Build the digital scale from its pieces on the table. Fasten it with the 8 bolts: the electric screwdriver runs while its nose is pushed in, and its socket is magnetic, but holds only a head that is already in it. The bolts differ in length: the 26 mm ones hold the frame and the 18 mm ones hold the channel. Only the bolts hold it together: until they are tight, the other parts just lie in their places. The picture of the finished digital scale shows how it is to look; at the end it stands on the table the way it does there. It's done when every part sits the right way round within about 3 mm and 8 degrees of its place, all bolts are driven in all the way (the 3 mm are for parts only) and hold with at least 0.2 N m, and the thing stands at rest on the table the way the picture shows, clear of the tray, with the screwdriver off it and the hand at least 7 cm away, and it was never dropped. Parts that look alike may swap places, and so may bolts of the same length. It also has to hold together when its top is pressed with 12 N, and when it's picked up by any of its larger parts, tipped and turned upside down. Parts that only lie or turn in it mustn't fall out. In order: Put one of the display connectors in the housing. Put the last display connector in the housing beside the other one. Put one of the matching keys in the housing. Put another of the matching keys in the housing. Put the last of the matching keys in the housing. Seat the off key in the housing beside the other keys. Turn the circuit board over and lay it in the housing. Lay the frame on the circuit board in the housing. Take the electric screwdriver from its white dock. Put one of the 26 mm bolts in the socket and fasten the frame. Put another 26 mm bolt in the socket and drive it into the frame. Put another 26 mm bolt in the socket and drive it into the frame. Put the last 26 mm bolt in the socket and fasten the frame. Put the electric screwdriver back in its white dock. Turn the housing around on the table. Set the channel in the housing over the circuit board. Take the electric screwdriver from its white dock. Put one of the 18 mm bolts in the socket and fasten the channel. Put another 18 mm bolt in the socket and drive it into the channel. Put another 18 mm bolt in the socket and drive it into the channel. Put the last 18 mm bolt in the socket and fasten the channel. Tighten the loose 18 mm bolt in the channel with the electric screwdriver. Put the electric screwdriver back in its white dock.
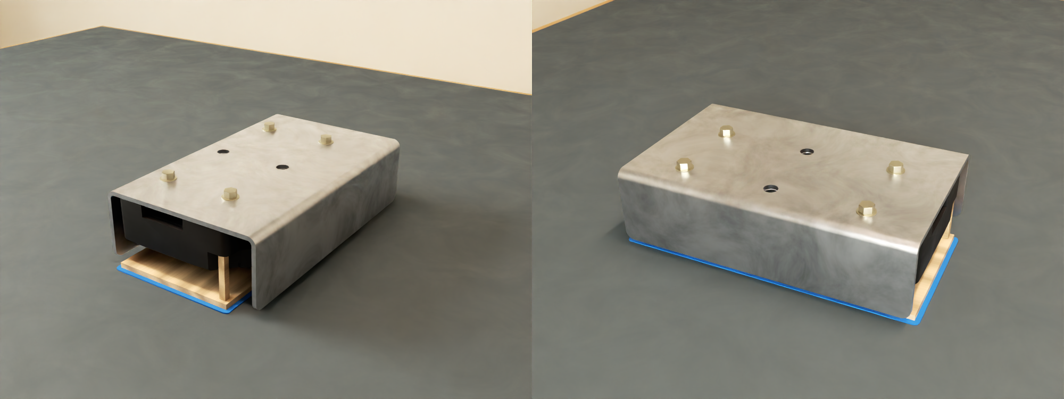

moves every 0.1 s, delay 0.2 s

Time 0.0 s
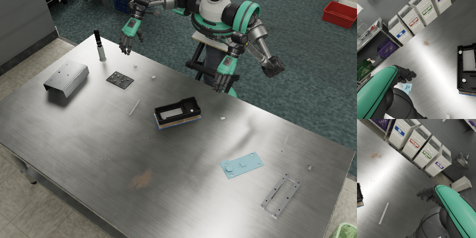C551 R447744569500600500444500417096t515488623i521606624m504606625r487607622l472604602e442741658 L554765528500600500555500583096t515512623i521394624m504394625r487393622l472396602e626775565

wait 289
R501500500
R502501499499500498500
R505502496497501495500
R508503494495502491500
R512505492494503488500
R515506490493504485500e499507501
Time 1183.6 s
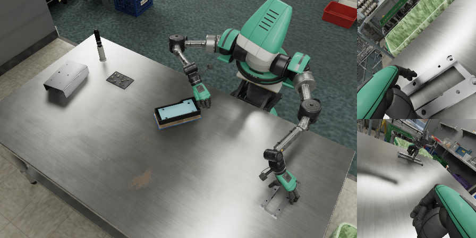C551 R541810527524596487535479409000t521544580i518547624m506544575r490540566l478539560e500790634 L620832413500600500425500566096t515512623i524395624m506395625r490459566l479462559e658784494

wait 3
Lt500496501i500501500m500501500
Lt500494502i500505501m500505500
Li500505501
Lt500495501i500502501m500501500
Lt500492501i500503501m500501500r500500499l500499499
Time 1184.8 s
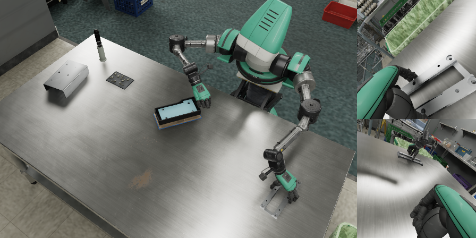C551 R541810527524596487535479409000t521544580i518547624m506544575r490540566l478539560e500790634 L620832413500600500425500566082t515499626i523402626m506402626r490459564l479460557e658784494

Lt501465497i499519501m500515499r500500497l500500498
Lr500500497l500499498
Li499518501r500500497l501499498
Ll500499498
Lr500499497l500499498
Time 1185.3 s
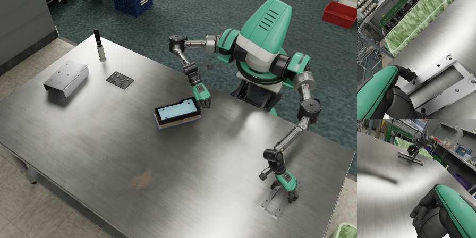C551 R541810527524596487535479409000t521544580i518547624m506544575r490540566l478539560e500790634 L620832413500600500425500566080t515499625i523404626m506403626r490459559l479459553e658784494

hold
Ll500499499
Lr499499499
Ll500500499
Lr500499499
Lr500499499
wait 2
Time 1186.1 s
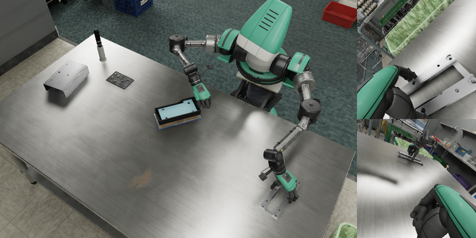C551 R541810527524596487535479409000t521544580i518547624m506544575r490540566l478539560e500790634 L620832413500600500425500566080t515499625i524404626m506403626r490457556l478458551e658784494

hold
hold
hold
hold
hold
hold
hold
hold
hold
hold
hold
hold
Lm499515499
hold
hold
hold
Li500517501
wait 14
R500499499 L500492500
R500499498 L500483500
R500498498499499500500 L498476503499504500500
R500498498 L495476507499509500500
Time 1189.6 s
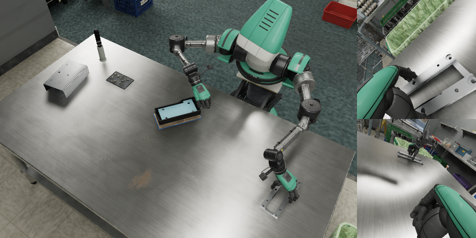C551 R541810526524596488535479409000t521544580i518547624m506544575r490540566l478539560e500790633 L620830412500600500425500566080t515498625i524404626m506403626r490457556l478458551e658782494

R500498497499499500500 L492482511500516500500e522489500
R500499496499499499500 L489489516500522500500t502466497
R500499496499499499500 L488493519501526500500
R500498496499498500500 L488493520501527500500
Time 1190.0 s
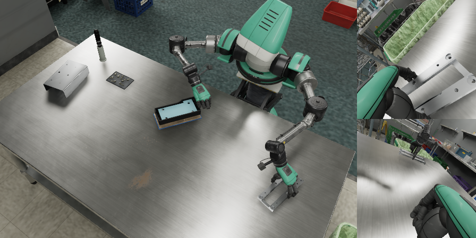C551 R541810525525596487536478410000t521544580i518547624m506544575r490540566l478539560e500790632 L616822417500600499442501582080t515498625i524404626m506403626r490457556l478458551e667778494

R500498495499498500500 L489493520500528501500
R499498494499498499500 L489494519500528501500i499518502
R499498494499498499500 L488494518500527500500e521498504
R500498493498498500500 L487494518500527500500
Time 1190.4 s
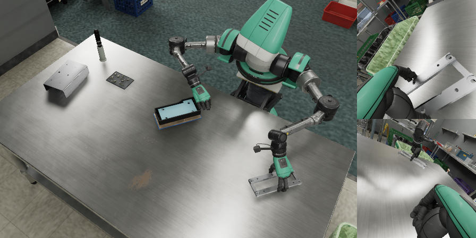C551 R541809522526595486539476411000t521544580i518547624m506544575r490540566l478539560e499791629 L611820425500600499481501598080t515498625i524404626m506403626r490457556l478458551e679779496

R500497492498498500500 L488494519501527500500
R500496492498498499500 L488494519501527501500
R500497491498498499500 L488494519500528501500
R499497491498497499500 L488494519500528500500
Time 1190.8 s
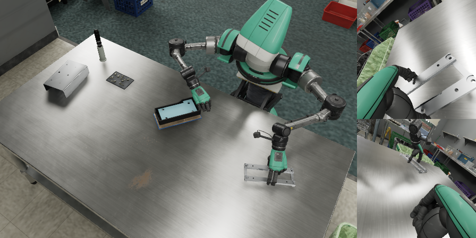C551 R541808519528595485541474413000t521544580i518547624m506544575r490540566l478539560e499791626 L605818433500600499522501598080t515498625i524404626m506403626r490457556l478458551e687779498

R499496491498497499500 L488493519501527500500e508499503
R499497492498498499500 L487493519501527501500
R500497492498498500500 L488493519500527501500
R499497491498497500500 L488494519500527500500
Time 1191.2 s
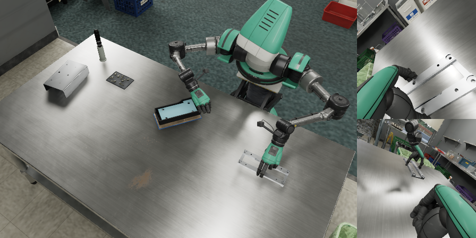C551 R541807515530594483544471415000t521544580i518547624m506544575r490540566l478539560e500792621 L600816442500600499560501580080t515498625i524404626m506403626r490457556l478458551e690780499

R500496491498497499500 L487494519500527500500
R500497492499498499500 L486494519500527500500
R500497492498498499500 L487494520501527500500e493499498
R499496492498497500500 L487494520501528500500i498518501
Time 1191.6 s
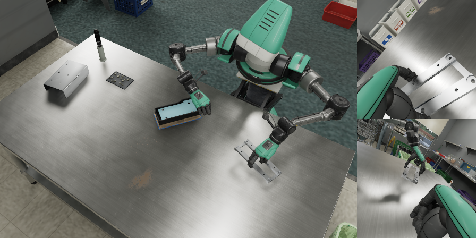C551 R540806510532593482547468418000t521544580i518547624m506544575r490540566l478539560e500793617 L594814450500600499587501549080t515498625i524404626m506403626r490457556l478458551e690781498

R499496492498497500500 L487493520500528501500
R499497492498498499500 L488494519500527501500
R499497492498498499500 L489494519500527500500
R499497492498498499500 L489495519500527500500
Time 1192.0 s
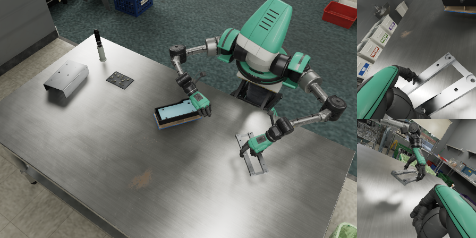C551 R540804507533592481550466421000t521544580i518547624m506544575r490540566l478539560e501794613 L588812458499600500600501509080t515498625i523404626m505403626r490457556l478458551e685782497

R499497492499498499500 L488494519500527500500e478498496
R500498493499498500500 L487494519500527500500
R500497494498498500500 L487493520500527500500
R499498495498498499500 L488494520500528500500
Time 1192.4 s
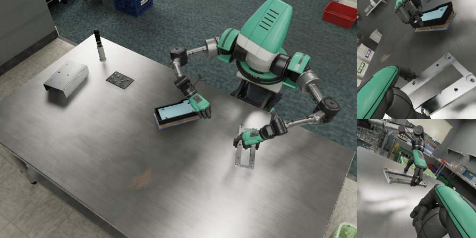C551 R540803503535592480553464423000t521544580i518547624m506544575r490540566l478539560e502794609 L583810466499600500595501468080t515498625i523404626m505403626r490457556l478458551e675782495

R499498495 L488493519500528500500i500518502
R500498495499499500500 L488493519500527500500
R500497496499498500500 L488494519500527500500e468494502
R500498497 L488495519500527500500
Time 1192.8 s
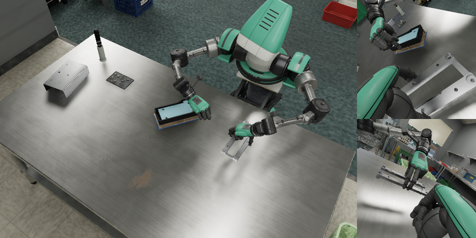C551 R540803500536591479554462425000t521544580i518547624m506544575r490540566l478539560e503794606 L577808475499600500574500432080t515498625i524404626m506403626r490457556l478458551e662782494

R500499497499499500500 L487496519500527499500
R500498497 L488498519500526499500
L492505514500519500500
R500499499 L496514507500509500500
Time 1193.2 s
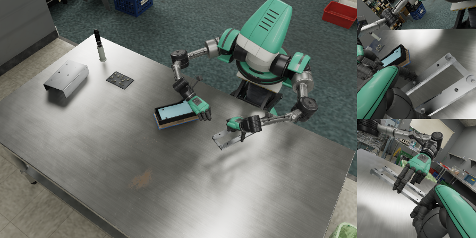C551 R539802499537591479555461427000t521544580i518547624m506544575r490540566l478539560e504795604 L572807483500600500540500408080t515498625i524404626m506403626r490457556l478458551e648780496

R501499499 L499513502500503500500
hold
Lm500515499
R500499501
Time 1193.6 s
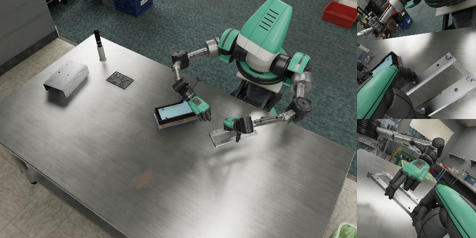C551 R539802498537591479555461426000t521544580i518547624m506544575r490540566l478539560e504795603 L570812484500600500532500405080t515498625i524404626m506403626r490457556l478458551e645782497

hold
hold
hold
B500498500
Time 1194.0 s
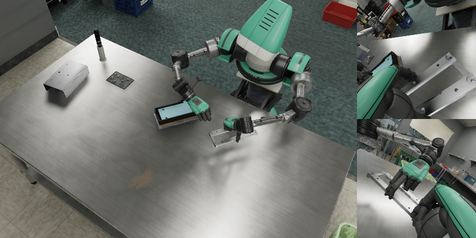C551 R539802498537591479555461427000t521544580i518547624m506544575r490540566l478539560e504795603 L570812484500600500532500405080t515498625i524404626m506403626r490457556l478458551e645782497

B500492500
R500499501499499499500 B500482500
Li498519501 B500470500
B500460500
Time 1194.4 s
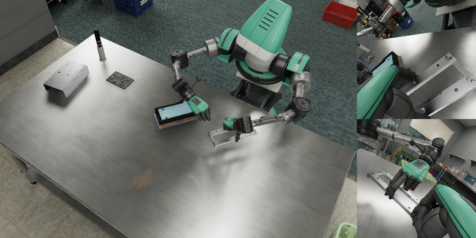C551 R537802500537591479556461427000t521544580i518547624m506544575r490540566l478539560e501795605 L568812486499600500532501405080t515498625i524404626m506403626r490457556l478458551e642782499

B500452500
Li499518502 B499445500
B499440501
B500436501
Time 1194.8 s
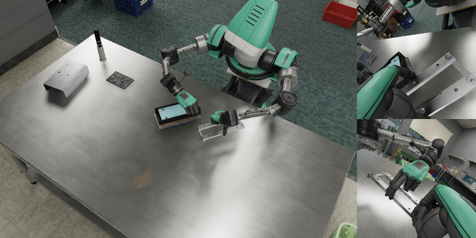C551 R519802511537590479556460427000t521544580i518547624m506544575r490540566l478539560e484795617 L550812497500600500532500405080t515498625i523404626m506403626r490457556l478458551e625782510

B500434500
B499434500
B499437500
B500442500
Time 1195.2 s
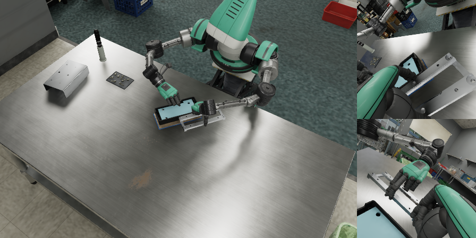C551 R495802527538590479556460427000t521544580i518547624m506544575r490540566l478539560e460795632 L526812513500600500532500405080t515498625i523404626m506403626r490457556l478458551e601782526

B500448500
B500455501
L502499500 B500464501
R502499500 B500475500
